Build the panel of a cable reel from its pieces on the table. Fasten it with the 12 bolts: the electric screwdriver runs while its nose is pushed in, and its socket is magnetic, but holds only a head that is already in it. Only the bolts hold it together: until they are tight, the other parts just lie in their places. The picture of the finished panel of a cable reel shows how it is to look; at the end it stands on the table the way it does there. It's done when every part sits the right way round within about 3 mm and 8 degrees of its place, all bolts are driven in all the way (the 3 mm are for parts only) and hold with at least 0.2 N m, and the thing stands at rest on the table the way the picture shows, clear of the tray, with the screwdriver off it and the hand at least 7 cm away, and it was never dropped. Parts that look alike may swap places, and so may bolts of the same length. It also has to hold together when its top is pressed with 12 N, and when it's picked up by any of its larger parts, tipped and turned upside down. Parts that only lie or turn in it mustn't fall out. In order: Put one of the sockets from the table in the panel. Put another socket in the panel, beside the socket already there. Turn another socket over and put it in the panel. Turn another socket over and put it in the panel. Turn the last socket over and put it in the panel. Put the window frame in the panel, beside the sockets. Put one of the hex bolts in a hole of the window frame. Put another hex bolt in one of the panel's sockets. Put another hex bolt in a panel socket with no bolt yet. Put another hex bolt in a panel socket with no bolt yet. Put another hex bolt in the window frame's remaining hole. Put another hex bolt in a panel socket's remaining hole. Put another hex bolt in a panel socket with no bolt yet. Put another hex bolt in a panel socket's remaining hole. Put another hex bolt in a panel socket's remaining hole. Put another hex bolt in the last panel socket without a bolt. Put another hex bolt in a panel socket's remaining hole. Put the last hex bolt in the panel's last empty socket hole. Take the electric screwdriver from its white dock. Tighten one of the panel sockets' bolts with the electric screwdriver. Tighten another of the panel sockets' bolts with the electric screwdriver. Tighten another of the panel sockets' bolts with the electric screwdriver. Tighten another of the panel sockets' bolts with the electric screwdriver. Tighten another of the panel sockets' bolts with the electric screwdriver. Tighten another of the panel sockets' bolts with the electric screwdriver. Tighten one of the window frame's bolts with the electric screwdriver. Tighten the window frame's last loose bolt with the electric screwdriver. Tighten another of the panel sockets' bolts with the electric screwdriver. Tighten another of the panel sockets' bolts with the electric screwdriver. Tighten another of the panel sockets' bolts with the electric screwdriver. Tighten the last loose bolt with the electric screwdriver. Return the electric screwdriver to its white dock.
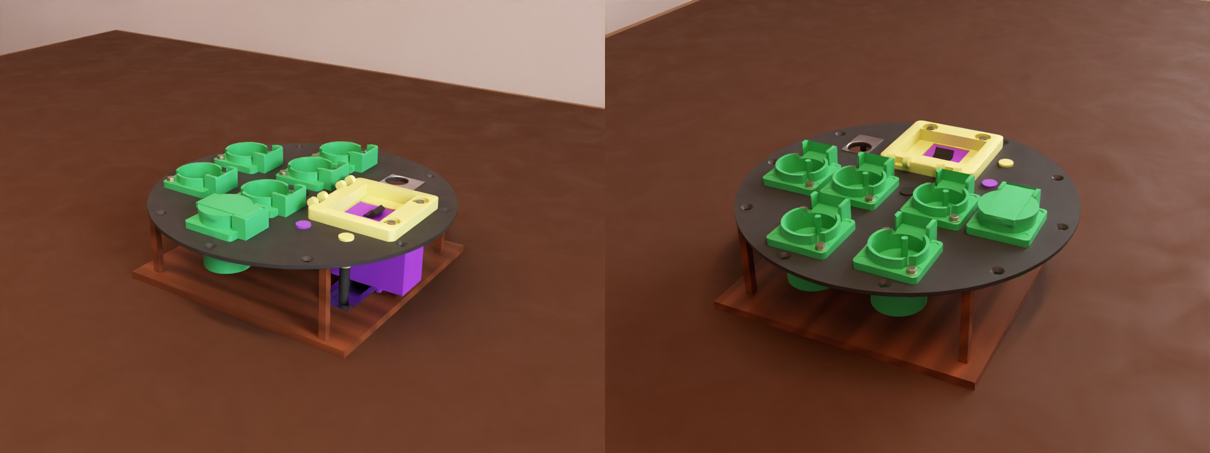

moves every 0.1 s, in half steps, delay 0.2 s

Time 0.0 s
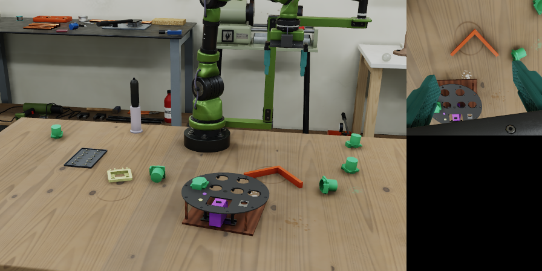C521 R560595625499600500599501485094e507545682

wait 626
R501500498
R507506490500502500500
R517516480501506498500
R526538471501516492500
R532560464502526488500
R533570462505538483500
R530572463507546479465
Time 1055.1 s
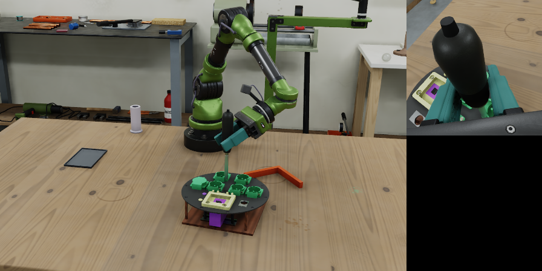C521 R510632575419550469464500593036e521558646

hold
hold
hold
hold
hold
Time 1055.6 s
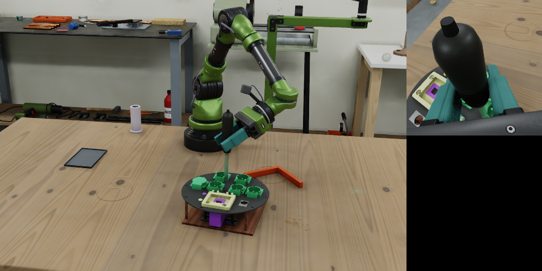C521 R510632575419550469464500593036e521558646

hold
hold
hold
hold
hold
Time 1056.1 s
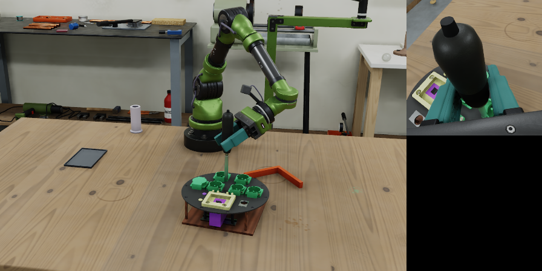C521 R510632575419550468463500593036e521558646

hold
hold
hold
hold
hold
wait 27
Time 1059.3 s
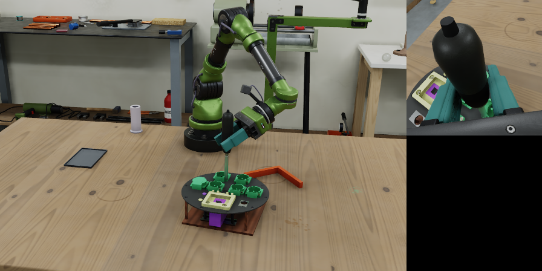C521 R510632575419550469464500593036e521558646

hold
hold
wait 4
R501504498502500501500
R506500495506500506500
R514498490512500514500
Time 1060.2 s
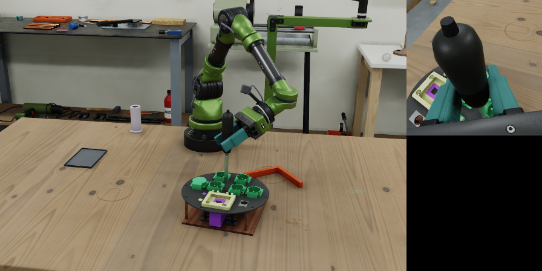C521 R510632575419550469464500593036e521558646

R520500483517500518500
R521502479521500521500
R521504479522500522500
R521504481521498521500
R520504483519498521500
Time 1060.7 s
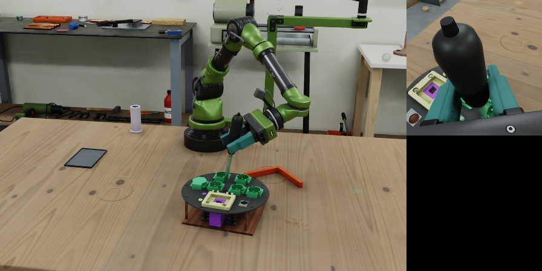C521 R515631571412541476466481592036e528564641

R517504485515498517500
R514504490513500512500
R509502492508500509500
R506500495505500506500
R501496498
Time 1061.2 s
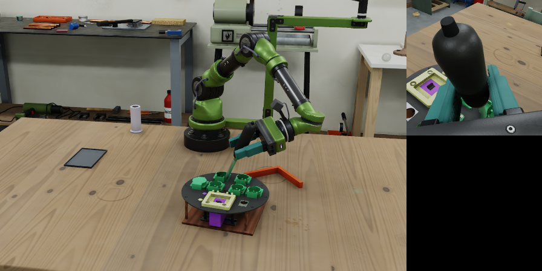C521 R519632567406529481470462588036e538575636

R498494499
hold
hold
R500498500
hold
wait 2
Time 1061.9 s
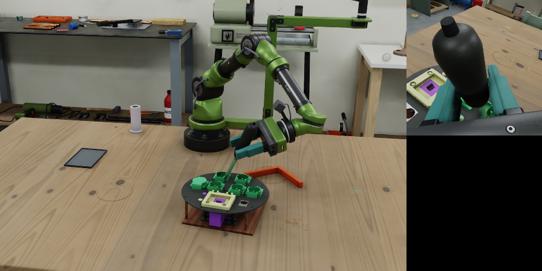C521 R519631567406528481471461587036e539576635

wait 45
R500496500
R499480502
R491462508
R469456524501502498500e470458522
R445460541499506497500
R424470554496514499500
R416480559497520497500
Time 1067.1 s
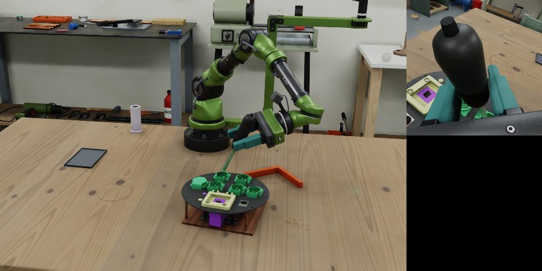C521 R516625569406529482471461587036e536571638

R411488562497526497500
R411492564495530496500
R410494566495534496500
R410494566493534496500
R410496566493534496500
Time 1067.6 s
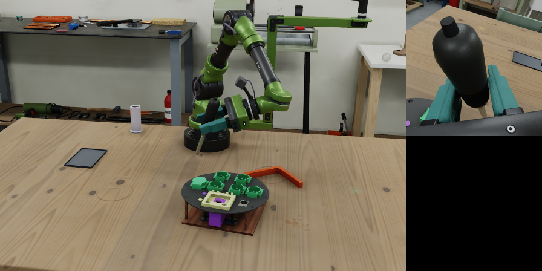C521 R494620585405531499487465593036e524559646

R412496566493536496500
R419496569492536498500
R425494573492534498500
R425494577492534498500
R426494581492534499500
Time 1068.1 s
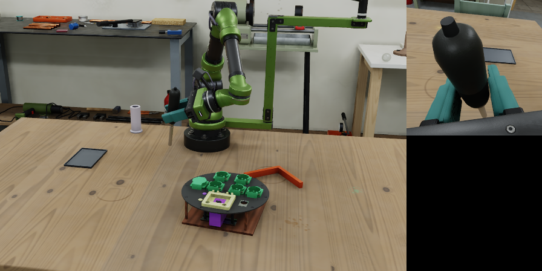C521 R470619603410536527517471594036e513554651

R430496583492534499500
R434496582492534499500
R435494584494534500500
R437490587493534502500
R441490588491534501500
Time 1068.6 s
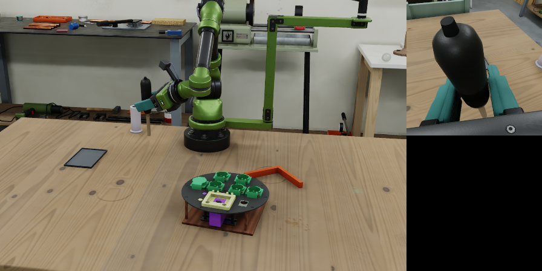C521 R450618625423540551545478586036e505550659

R444492589491536501500
R450494591493536502500
R456496593492534504500
R463496597492534504500
R468496601492534504500
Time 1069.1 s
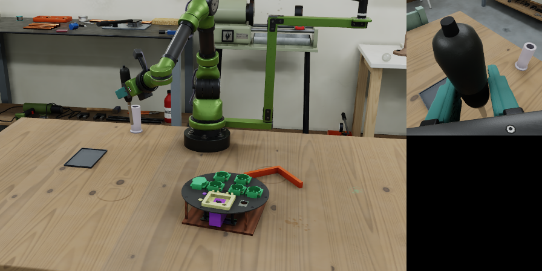C521 R434616650443544570572484568036e499547665

R475494605494536505500
R482492610494536506500
R493490609494534506500
R504490606494534506500
R515492604496534505500
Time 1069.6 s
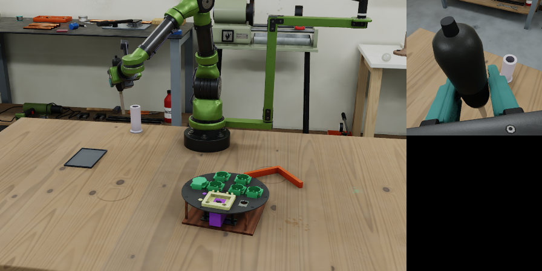C521 R426615679467547582591492541036e496546673

R522494603496532505500
R526498603496526505500
R529504599498520506500
R525518592499514504500
R518534577499508502500
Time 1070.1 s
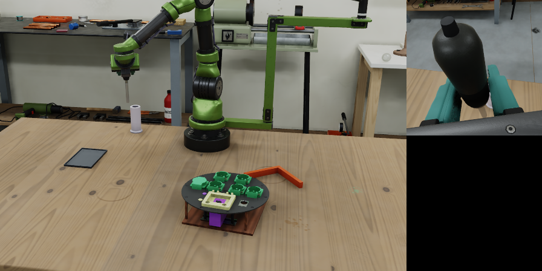C521 R430613708489550586599498513036e497545685

R511550545500504500500
R505560516
R500564500
R499566497
R499566497500500500500
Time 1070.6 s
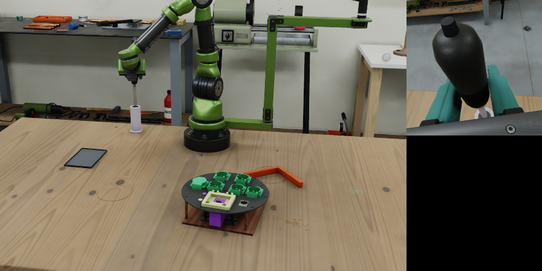C521 R435624724495550586600500506036e496545684

R499562497
R501552498
R503538499
R503520499
R501506498
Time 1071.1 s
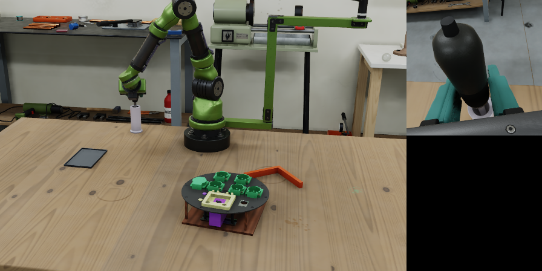C521 R434641724495550586600499506036e482550666

hold
hold
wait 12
R500500500
R500504500
R498510499
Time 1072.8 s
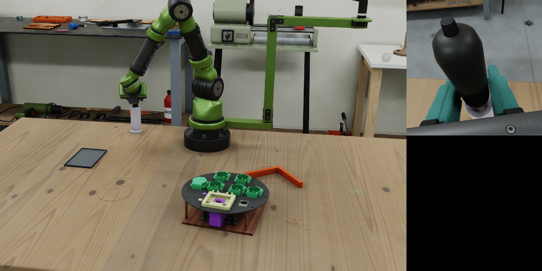C521 R434644724495550586600499506036e481551664

R498512499
R499510497
R501508498
R500506500
R500504500499500502500
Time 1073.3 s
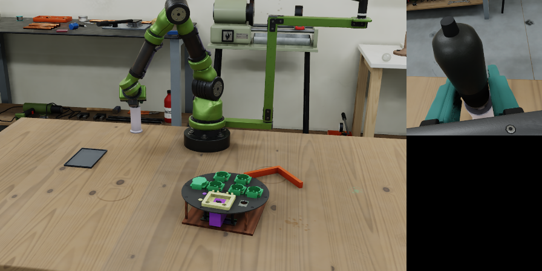C521 R434646724495550586600499506036e478553662

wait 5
R497502501500500500524
R499502502
hold
hold
hold
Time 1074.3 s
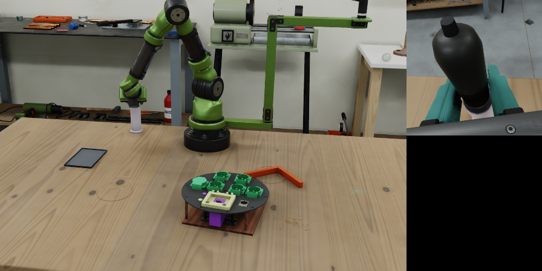C521 R434647724495550586600500506036e478553661

hold
R501496492
R502488480
R504480468
R503474457
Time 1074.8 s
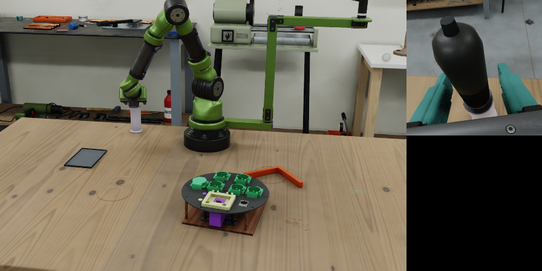C521 R434647723495550586600500506060e478553661

R503468457
R502460467
R500462479
R499470489
R499480496
